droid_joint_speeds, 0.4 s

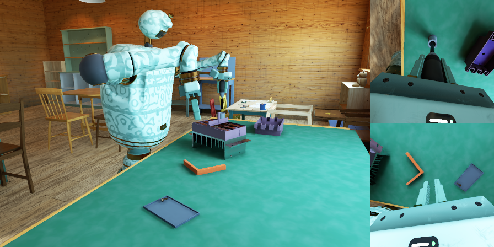R joints 105 67 -86 121 126 -107 63, 453 -288 252, 16 8 -98, 43 -90 0, 14. L joints 125 110 -99 115 140 -136 -33, 290 547 238, 0 -1 -100, 100 1 0, 37. Torso joints 282. Base. Camera 800 -1144 445, -41 88 -23, 91 41 -1

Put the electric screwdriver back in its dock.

[0.00, 0.00, 0.00, 0.00, 0.00, 0.00, 0.00, 0.88, 0.06, 0.03, -0.16, -0.02, -0.17, 0.17, -0.15, 0.76, 0.000, 0.000, 0.000, 0.000]
